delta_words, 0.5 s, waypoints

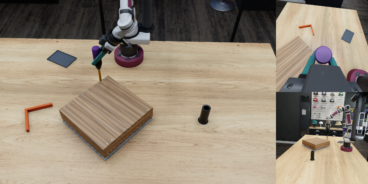R -205 840 962, -62 78 3, 5 0 100, 36. Camera 1080, -1 74 67, 100 1 0

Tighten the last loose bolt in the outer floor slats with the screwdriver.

R down 3 close 35
